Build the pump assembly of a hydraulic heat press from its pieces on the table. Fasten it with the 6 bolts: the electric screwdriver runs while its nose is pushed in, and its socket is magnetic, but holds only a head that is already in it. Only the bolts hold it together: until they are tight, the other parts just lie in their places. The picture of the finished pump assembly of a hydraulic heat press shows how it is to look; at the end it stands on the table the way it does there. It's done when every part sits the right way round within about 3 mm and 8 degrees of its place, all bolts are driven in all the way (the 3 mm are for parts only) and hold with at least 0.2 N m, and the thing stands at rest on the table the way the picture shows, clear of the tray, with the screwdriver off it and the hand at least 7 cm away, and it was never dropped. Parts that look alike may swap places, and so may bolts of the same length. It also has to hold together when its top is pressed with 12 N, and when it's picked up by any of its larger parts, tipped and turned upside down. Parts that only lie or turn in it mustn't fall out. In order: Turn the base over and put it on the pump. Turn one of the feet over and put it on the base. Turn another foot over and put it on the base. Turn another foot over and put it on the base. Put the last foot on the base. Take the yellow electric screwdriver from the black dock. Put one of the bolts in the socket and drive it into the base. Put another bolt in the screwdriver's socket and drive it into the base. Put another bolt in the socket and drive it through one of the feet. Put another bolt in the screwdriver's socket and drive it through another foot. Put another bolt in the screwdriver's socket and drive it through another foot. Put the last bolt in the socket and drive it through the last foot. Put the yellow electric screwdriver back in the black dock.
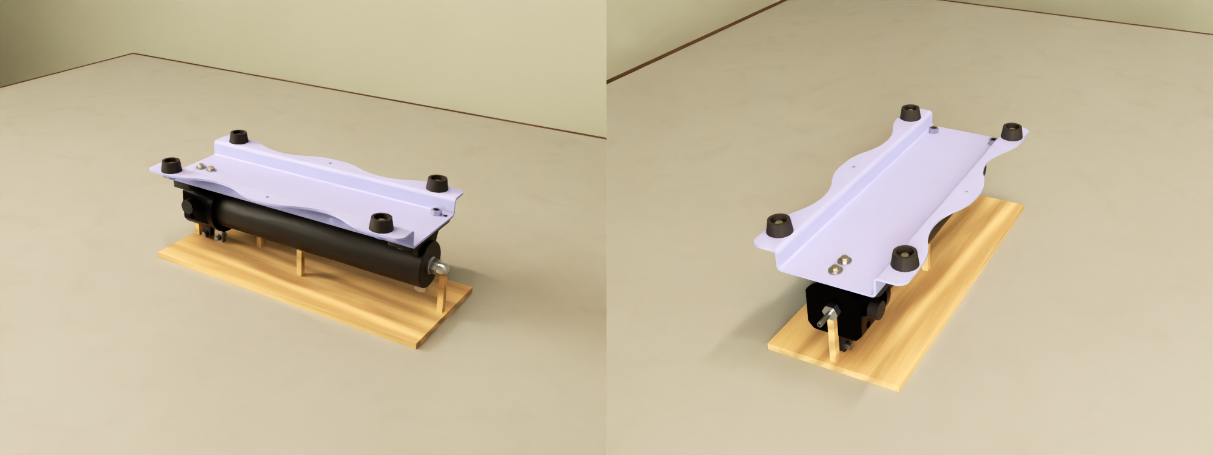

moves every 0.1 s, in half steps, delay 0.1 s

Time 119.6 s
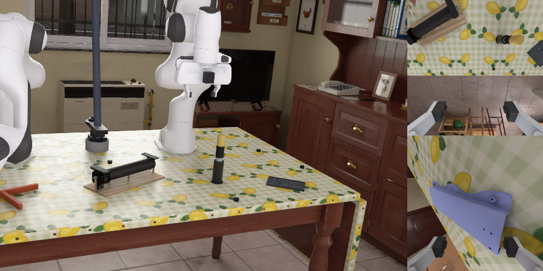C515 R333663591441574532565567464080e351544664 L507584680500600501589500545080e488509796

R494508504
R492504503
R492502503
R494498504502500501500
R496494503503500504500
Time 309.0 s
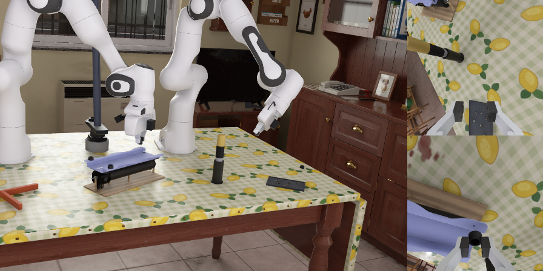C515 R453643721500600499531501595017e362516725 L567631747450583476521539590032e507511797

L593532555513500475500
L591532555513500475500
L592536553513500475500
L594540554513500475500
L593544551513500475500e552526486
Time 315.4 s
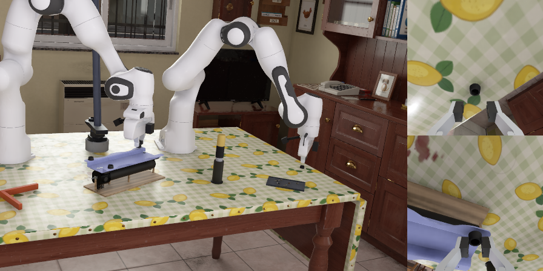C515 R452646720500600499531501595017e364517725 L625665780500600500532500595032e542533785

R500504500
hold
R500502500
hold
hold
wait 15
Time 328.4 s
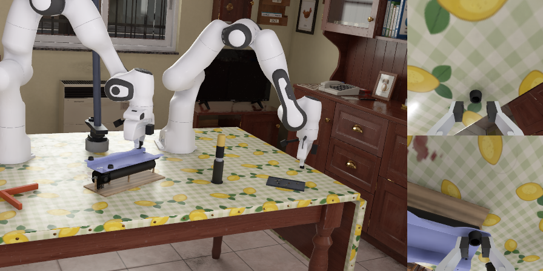C515 R452647720500600499531501595017e365518725 L624669780499600500532500595032e544536784

L500516500
hold
hold
hold
L500500500500500500468
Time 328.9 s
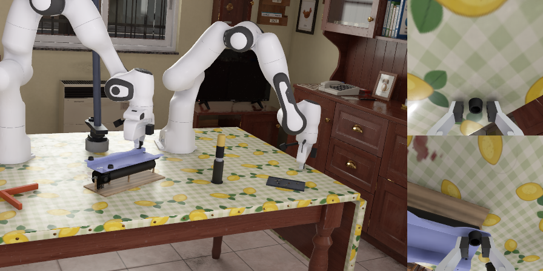C515 R452647720500600499531501595017e365518725 L624672780499600500532500595032e546537784

hold
hold
hold
hold
hold
hold
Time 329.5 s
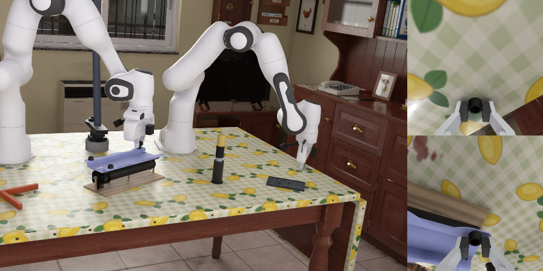C515 R452647720500600499531501595017e365518725 L624672780499600500532500595018e546538784

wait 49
R500500500500500500514
R500500500500500500513
hold
hold
hold
hold
R498494499 L500494500
R496478496 L499478497
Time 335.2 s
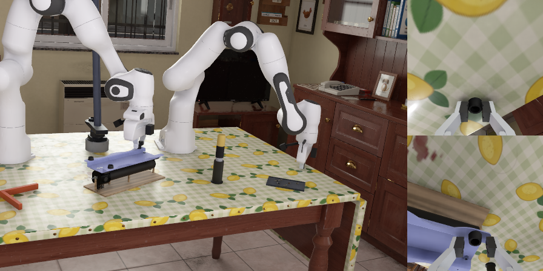C515 R452647720500600499531501595030e365518725 L624672780499600500532500595018e546538784

R492458489500498500503 L492458494
R482442473500494500500 L476438486
R470434458499492502507 L459430479500502500500
R460432446499490502500 L445428472
R454434439502488501504 L431434468502504501500
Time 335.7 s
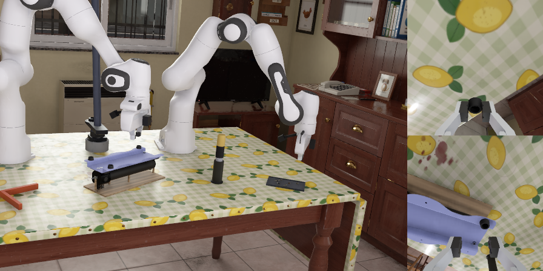C515 R447633714500600499526501596037e350512724 L618658776500600500532500595018e533525786

R452436431502490501500 L423438462
R452438427499490502503 L418444459
R449442428499490502500 L414452457501502503500
R447444427499490502503 L414458457501504503500
R447448427501490503500 L412462456499504502500
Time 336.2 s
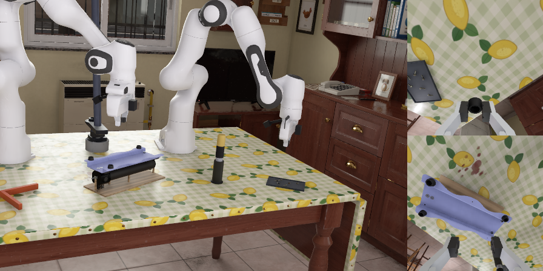C515 R434617695501600499516501599047e332508724 L597643766501600501534499594018e513513793

R445448426501488503504e442498496 L410464457499504502500
R444448425499488502500 L409464454
R445448426499490502504 L410466453499504502500
R448448425499490502500 L411468455
R448448425500490500500 L410472457501504503500
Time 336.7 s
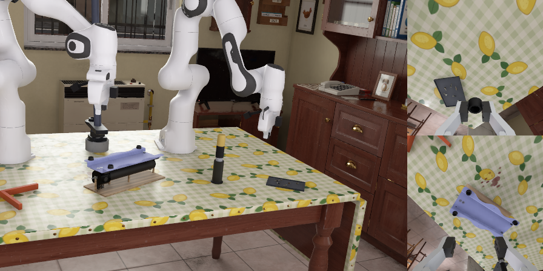C515 R420603676500600499505501600055e318508724 L573634754501600500537499593018e497508806

R445448426500490500500 L411472455
R446448424499490502500 L409474454499504502500
R448448425499490502500 L408478456
R448448425499490502500 L408482456499504502500
R448446425499490502500 L407486454
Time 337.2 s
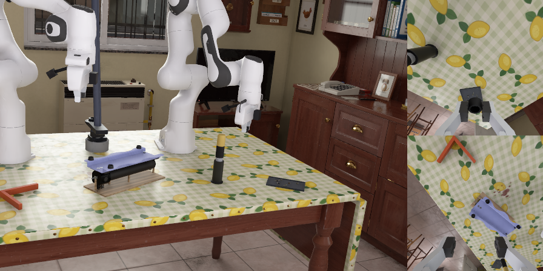C515 R407591658500600500496500600055e311509725 L552628744501600500539500592018e486508814

R453450432499490502500 L407488454501504503500
R465462449 L404488454
R479476467499496502500 L402490454499504502500
R490488484 L404492450
L406496451499504502500
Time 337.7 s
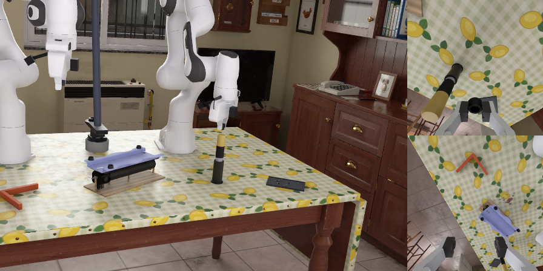C515 R396580643500600500489500599055e310509725 L527624732501600500541499591018e480509820

R500500500 L406500451
L404504450501504503500
L403508452
L405510453499504502500
L405518453
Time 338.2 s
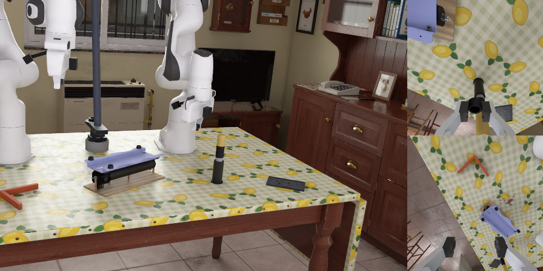C515 R396579643499600499488501599055e310509725 L502624719500600501543499590018e480508816

L407528454499504502500
L411540455
L418548459499504502500
L430556465
L448558474
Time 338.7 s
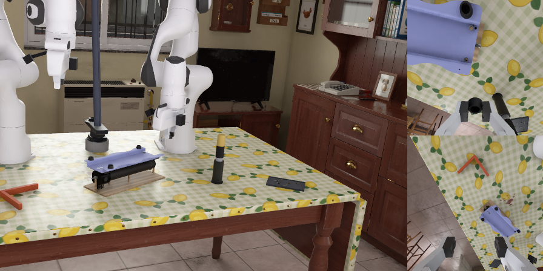C515 R396579643499600499488501599055e310509725 L479632708501600501546499589018e482508799

L473554487499502502500
L489540495
L499522497
hold
hold
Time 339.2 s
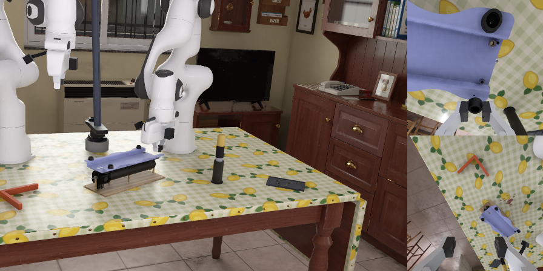C515 R396579643499600499488501599055e310509725 L472644704500600501547499588018e485511785

hold
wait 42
L500502500500500500507
L500506500
L501510498
L502512496
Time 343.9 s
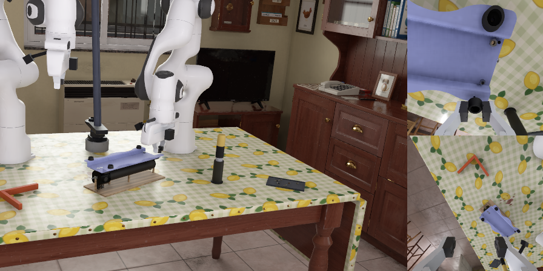C515 R396579643499600499488501599055e310509725 L472645704500600501547499588019e485511784

L501512498
L500508500
L500506500
L500504500
L500504500
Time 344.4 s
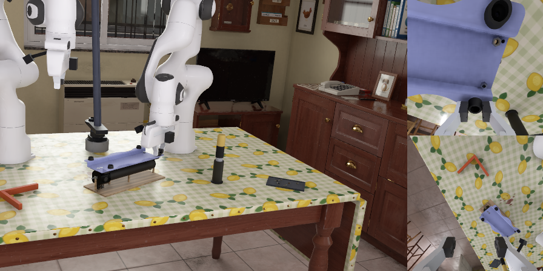C515 R396579643499600499488501599055e310509725 L472647704500600501547499588019e486512781

hold
hold
hold
hold
hold
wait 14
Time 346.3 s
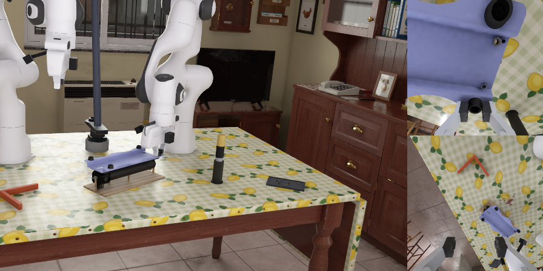C515 R396579643499600499488501599055e310509725 L472647704500600501547499588019e486512781

hold
hold
hold
hold
hold
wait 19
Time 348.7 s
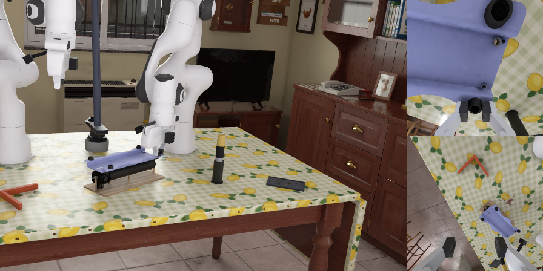C515 R396579643499600499488501599055e310509725 L472647704500600501547499588019e486512781

hold
hold
hold
hold
hold
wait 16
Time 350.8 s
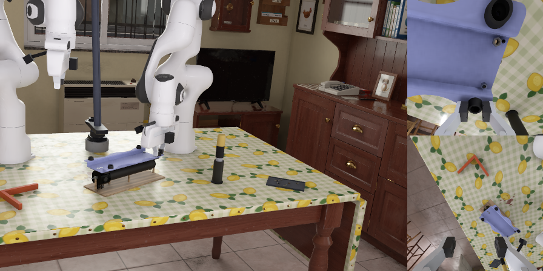C515 R396579643499600499488501599055e310509725 L472647704500600501547499588019e486512781

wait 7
L500502500500500500514
L500502500500500500512
hold
hold
L500496500
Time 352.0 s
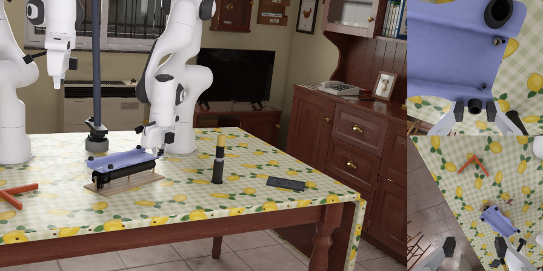C515 R396579643499600499488501599055e310509725 L472648704500600501547499588031e486512781

L500480500499502502500
L501462498498508504500
L505444498492522512500
L513432502488534519505
L522424504485542521500
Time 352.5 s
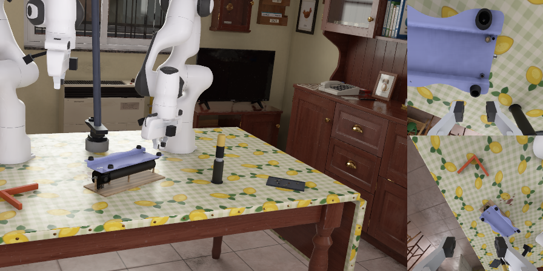C515 R396579643499600499488501599055e310509725 L473639704494600497557506582031e484510789

L530422506482546522506
L540424509480546521500
L547428512478544522500
L555436514476544521500
L561444517474544521505
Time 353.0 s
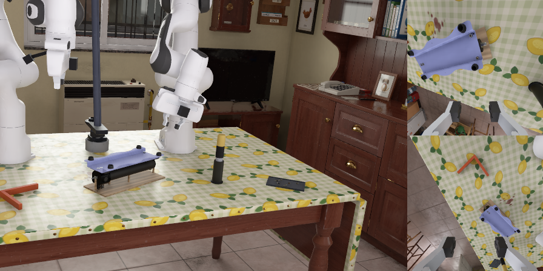C515 R396579643499600499488501599055e310509725 L483619707470594486581533549039e482508810

L569452519473542518500
L575460520471540517503
L580472520469538518500
L582482519465536516503
L583490521463536515500
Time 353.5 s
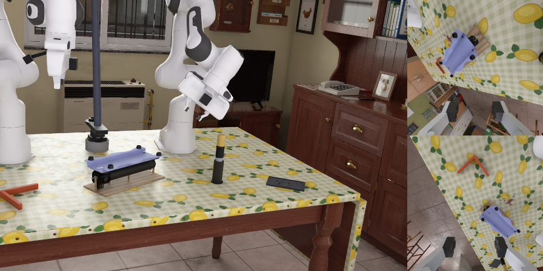C515 R396579643499600499488501599055e310509725 L502608712447582476584555503050e487509820

L581498521462536514503
L582506519460532513500
L582514519458530513503
L579524517458530513500
L575536515456528512500
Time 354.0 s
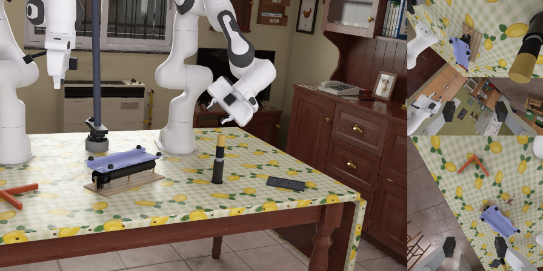C515 R396579643499600499488501599055e310509725 L523609717429563467570556456056e496508812

L570546512454524511500
L564554512453522510500
L552564508451520509500
L541572507450518511500
L530578504450516511500
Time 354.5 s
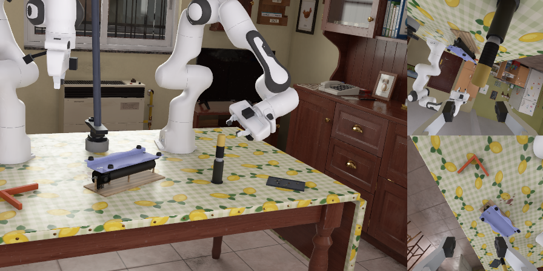C515 R396579643499600499488501599055e310509725 L541624720416538461551529419056e512518776

L517578502450514511500
L507572499454512511500
L497564496462508508500
L484546492479502505500
L475528492
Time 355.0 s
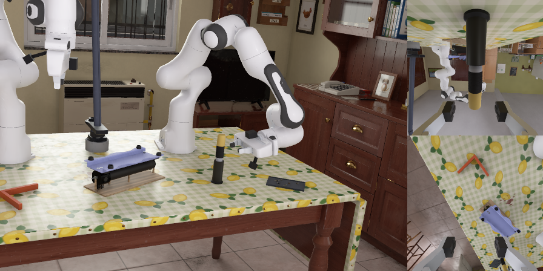C515 R396579643499600499488501599055e310509725 L543641720410518460541501409056e525533762

L483512494
hold
L500500500501500498500
hold
hold
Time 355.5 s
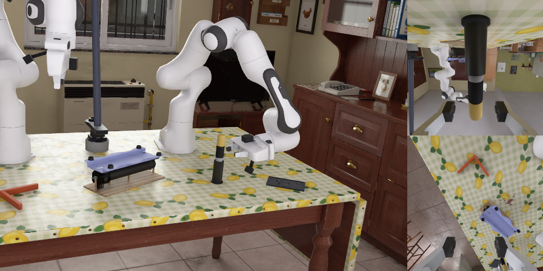C515 R396579643499600499488501599055e310509725 L540643719410517459542500409056e526535760

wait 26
L498500499
L484500492
L465500480
L453500474e473490491
L450500475500500500490
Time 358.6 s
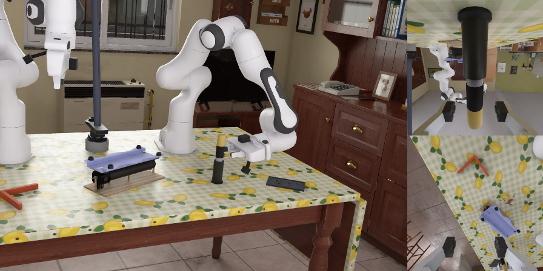C515 R396579643499600499488501599055e310509725 L535643716410517459542500409056e524534760

L460500482
L472500488
Re494502495
L496498498
hold
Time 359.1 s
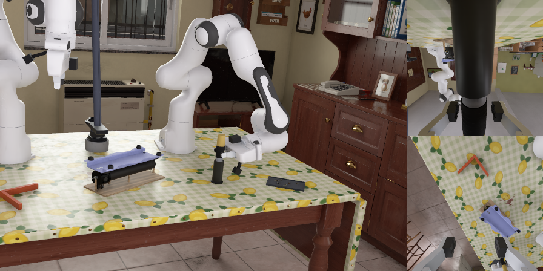C515 R396579643499600499488501599055e309510724 L528643712410517459542500409046e519532759

L500500500500500500460
L500502500500500500460
L500500500500500500460
L500500500500500500467
hold
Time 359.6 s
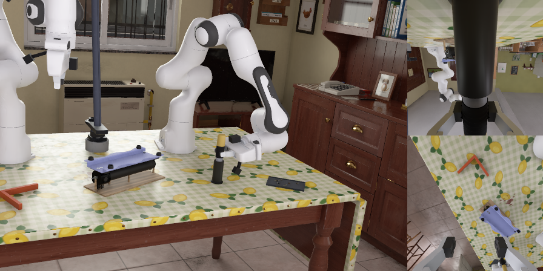C515 R396579643499600499488501599055e309510724 L527643713410517459541501409032e519532759

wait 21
L503484499
L502464501
L502440501
L498426499
R513498506500496500500 L499420497
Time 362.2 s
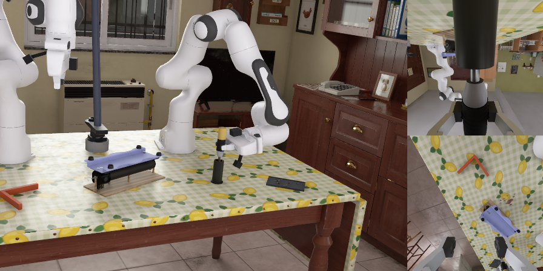C515 R396579643499600499488501599055e309510724 L528632713410517459542501409032e516525766

R531494513500494500500 L498420499
R555488523500488500500 L490420493500500500500
R575482529500484500500 L473422482500496500500
R587478532500482500500 L448432465498494499500
R590474534500482500500 L428446453498494499500
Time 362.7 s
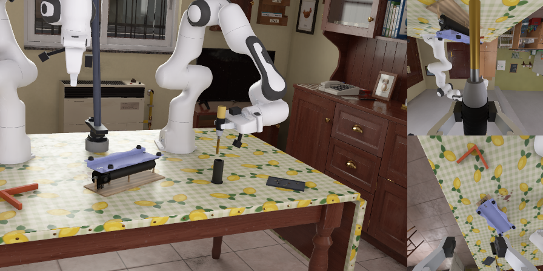C515 R409576648499600499479500598055e314509722 L523614710411517457543501410032e509516779

R588472535501480498500 L416458445500494500500
R589472537501480498500 L412466443500492500500
R589474537498482499500 L411474440500490500500
R592476539498480499500 L410480439500490500500
R591478537500480500500 L410482439498492499500
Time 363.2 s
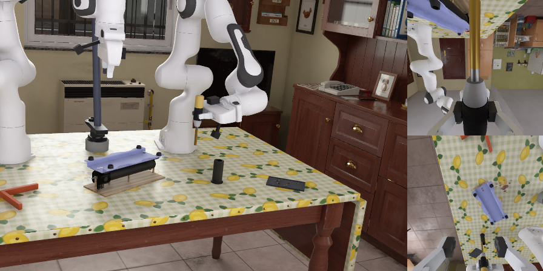C515 R435568659500600499460501592055e332508719 L499604693415517451550501413032e498510791

R591482537500482500500 L409482441498492499500
R593488538501482498500 L411484442500490500500
R593496538501482498500 L411484440500490500500
R586512534500482500500 L413484441500490500500
R573528528500482500500 L415482442500492500500
